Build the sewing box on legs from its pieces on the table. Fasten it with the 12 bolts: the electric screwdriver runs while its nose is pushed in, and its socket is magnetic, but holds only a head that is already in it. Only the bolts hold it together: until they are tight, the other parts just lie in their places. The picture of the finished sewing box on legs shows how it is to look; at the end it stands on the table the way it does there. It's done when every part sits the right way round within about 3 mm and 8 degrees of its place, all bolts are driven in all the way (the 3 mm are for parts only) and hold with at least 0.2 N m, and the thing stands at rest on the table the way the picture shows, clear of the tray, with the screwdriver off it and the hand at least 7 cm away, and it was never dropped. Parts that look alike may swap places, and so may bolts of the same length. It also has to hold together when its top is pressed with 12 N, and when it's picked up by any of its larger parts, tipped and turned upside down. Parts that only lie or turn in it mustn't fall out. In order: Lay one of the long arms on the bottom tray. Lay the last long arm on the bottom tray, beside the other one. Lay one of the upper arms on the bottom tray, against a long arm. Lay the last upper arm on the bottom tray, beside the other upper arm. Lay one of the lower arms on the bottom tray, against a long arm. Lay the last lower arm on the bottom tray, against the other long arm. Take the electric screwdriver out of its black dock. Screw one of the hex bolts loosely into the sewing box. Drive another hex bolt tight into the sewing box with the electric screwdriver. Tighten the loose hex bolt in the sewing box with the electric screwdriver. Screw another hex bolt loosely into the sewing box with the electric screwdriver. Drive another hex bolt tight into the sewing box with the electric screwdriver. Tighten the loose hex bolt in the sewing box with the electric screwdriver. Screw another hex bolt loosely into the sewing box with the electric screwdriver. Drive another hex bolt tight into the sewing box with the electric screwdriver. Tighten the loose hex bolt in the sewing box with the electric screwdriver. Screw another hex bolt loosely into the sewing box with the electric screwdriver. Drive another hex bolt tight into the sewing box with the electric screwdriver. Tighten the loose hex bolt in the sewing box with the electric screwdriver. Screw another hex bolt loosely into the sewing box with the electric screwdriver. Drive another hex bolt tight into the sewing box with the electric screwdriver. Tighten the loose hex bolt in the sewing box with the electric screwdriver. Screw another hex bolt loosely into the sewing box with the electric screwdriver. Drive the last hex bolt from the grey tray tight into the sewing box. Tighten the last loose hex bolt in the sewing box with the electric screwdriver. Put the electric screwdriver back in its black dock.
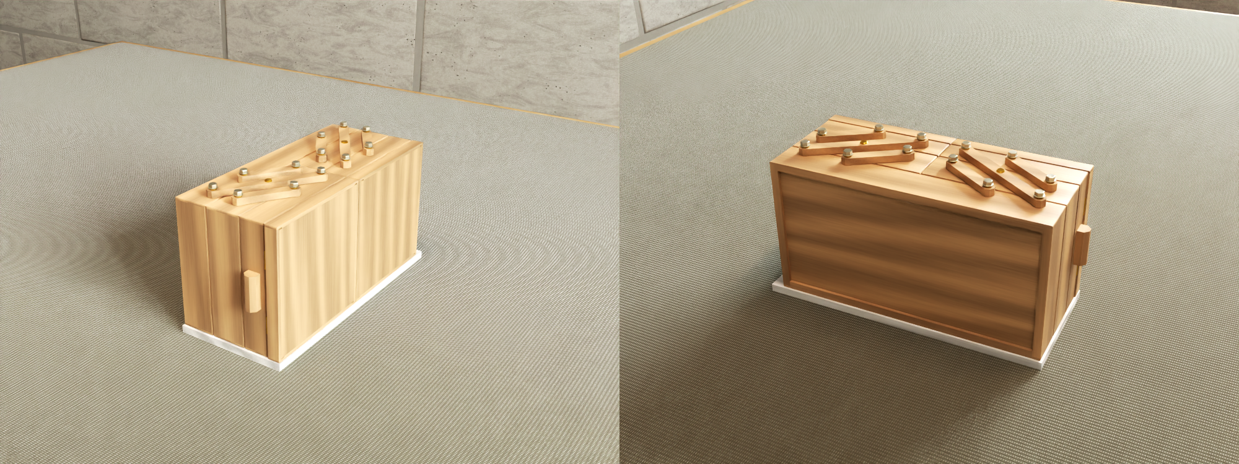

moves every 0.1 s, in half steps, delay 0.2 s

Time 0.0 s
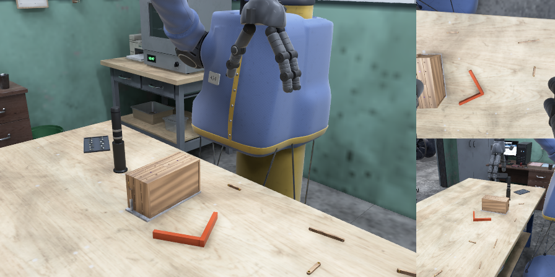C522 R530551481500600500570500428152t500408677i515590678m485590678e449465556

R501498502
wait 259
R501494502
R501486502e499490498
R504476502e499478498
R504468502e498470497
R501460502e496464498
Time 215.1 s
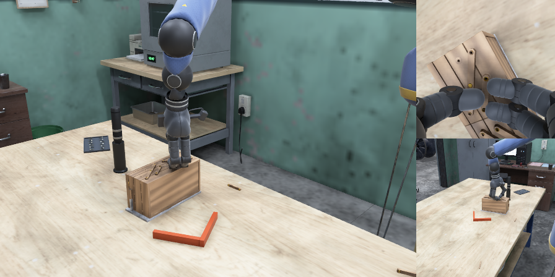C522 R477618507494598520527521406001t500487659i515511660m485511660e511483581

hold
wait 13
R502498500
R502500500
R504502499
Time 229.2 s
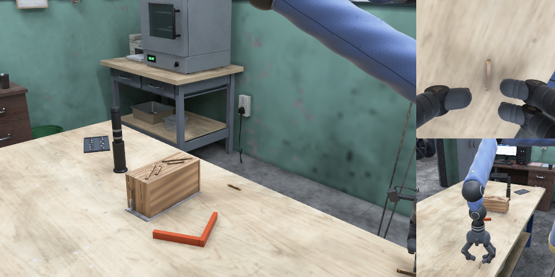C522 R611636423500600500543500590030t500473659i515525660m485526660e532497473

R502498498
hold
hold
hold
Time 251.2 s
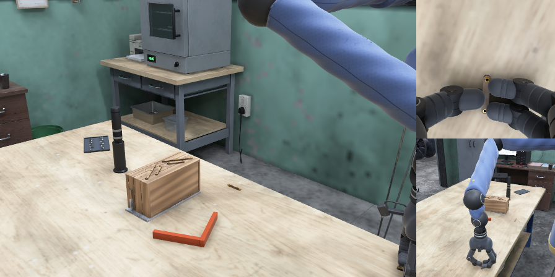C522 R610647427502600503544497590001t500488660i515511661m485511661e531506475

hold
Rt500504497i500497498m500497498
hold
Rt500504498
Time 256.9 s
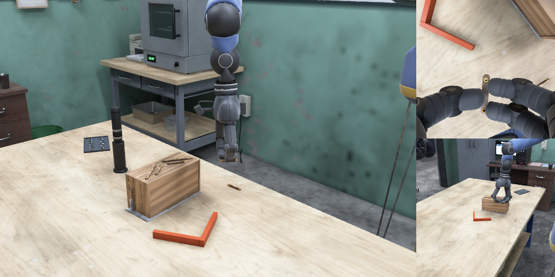C522 R509611497505599485489515598001t500487659i515511660m485511660e519482608

R418496558496488501500
R418494558496488501500
R420494556495490503500
R429496552497490504500e513520527
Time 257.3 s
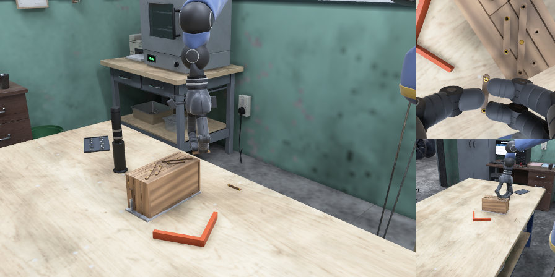C522 R490610510506598482479519596001t500487659i515511660m485511660e524484618

R453508536499492504500
R474516520500496502500
R491510506
hold
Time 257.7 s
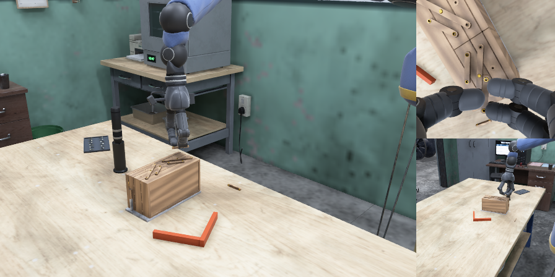C522 R478612518506598480473521594001t500487659i515511660m485511660e525487622

R504498499
R504496499500500502500
hold
hold
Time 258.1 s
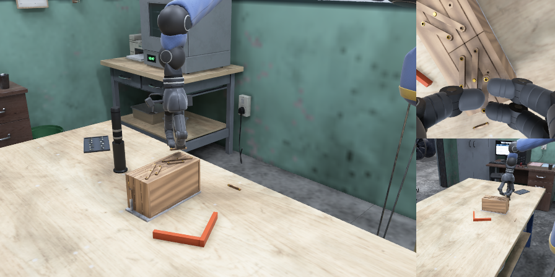C522 R478613519506598480473521594001t500487659i515511660m485511660e526487622

hold
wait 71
R502500498
R503506496
R505512497
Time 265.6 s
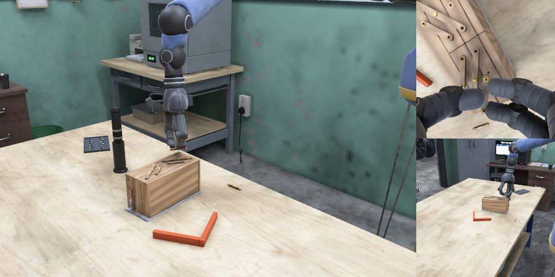C522 R478613518505598480473521594001t500487659i515511660m485511660e525487622

R505512497
R502512498
R502510498
R502508500
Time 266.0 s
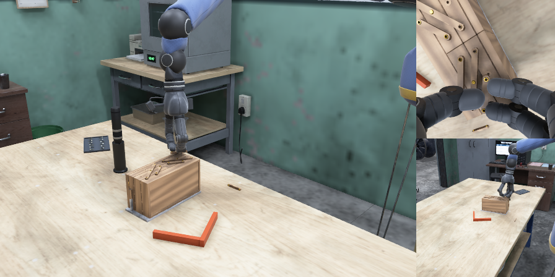C522 R478617518505598480473521594001t500487659i515511660m485511660e525488621

R502504500
hold
hold
hold
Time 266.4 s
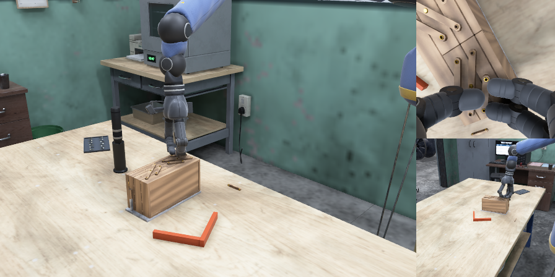C522 R478618518505598480473521594001t500487659i515511660m485511660e525489621

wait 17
R504498499
R504500499
R502500498
R502500500
R502500500
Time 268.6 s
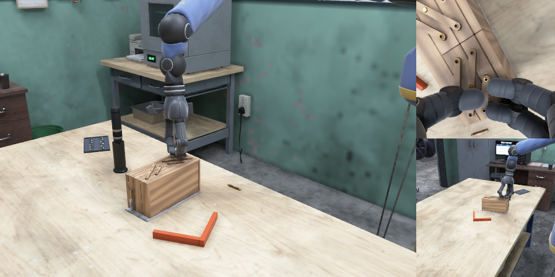C522 R478619518505598480473521594001t500487659i515511660m485511660e524489620

R502496500
Rt500504498
hold
hold
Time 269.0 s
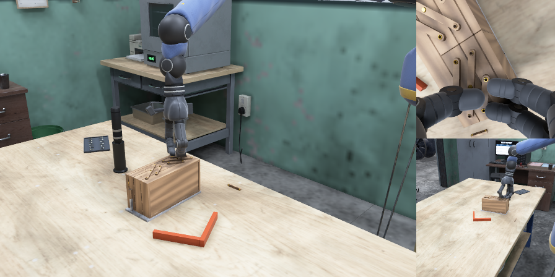C522 R478619518505598480473521594001t500487659i515511660m485511660e524489620

R504496499
hold
hold
hold
hold
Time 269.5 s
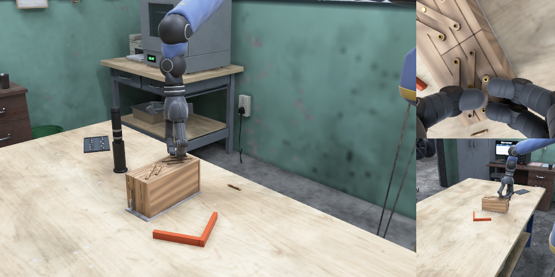C522 R478619518505598480473521594001t500487659i515511660m485511660e524489621

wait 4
Rt500502499i500499499m500499499
Rt500499500i500501500m500501500
Rt500498500i500502500m500502500
Rt500497500
Ri500502500m500502500
hold
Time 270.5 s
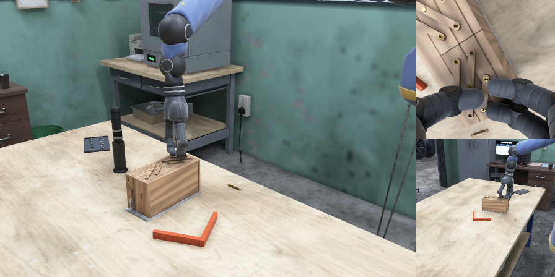C522 R478619518505598480473521594004t500485659i515512660m485512660e524489621

hold
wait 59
R502492498t500495500i500506500m500506500
R504482499t500488499i500512500m500512500
R514472501502504498500
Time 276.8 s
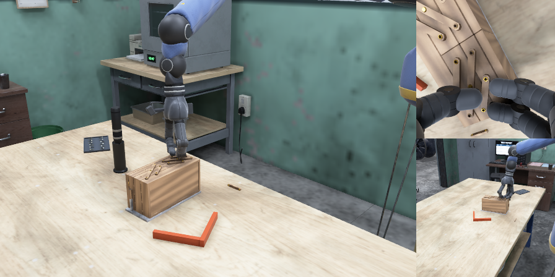C522 R478619518505598480473521594006t500484659i515513660m485513660e525489621

R532472502505514497500t500493500
R551476501507524497500
R567482502507530497500
R575486502509534496500
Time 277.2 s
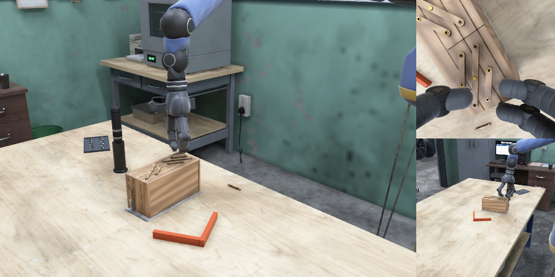C522 R482614518505598482481519596029t500473659i515525660m485524660e526488623

R579490503509536496500
R577496500509536496500e503498505
R573506501509536496500
R565516502509536498500
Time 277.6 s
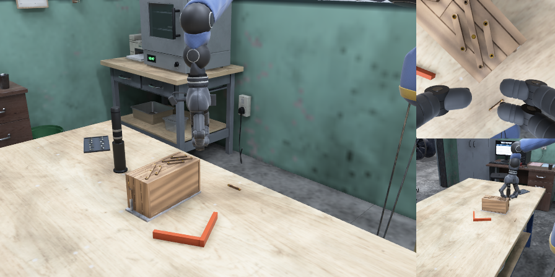C522 R498612519503599486507513599030t500473659i515525660m485525660e528488626

R559530501509536498500
R553542502509536498500
R545552500508536500500
R539558499508536500500e480520468
